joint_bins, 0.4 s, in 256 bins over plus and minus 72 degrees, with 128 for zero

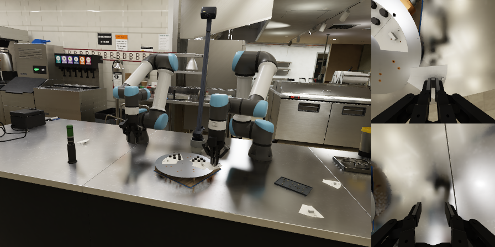R joints -8 -22 143 121 89 5, 354 -322 118, 0 1 -100, -21 -98 -1, 47. L joints 14 11 111 123 91 -2, 527 166 130, 1 1 -100, 28 96 1, 7. Camera 1476 230 532, -95 -21 -25, -23 97 5

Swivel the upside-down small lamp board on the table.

90 111 136 119 128 111 169 144 130 127 129 128 129 13
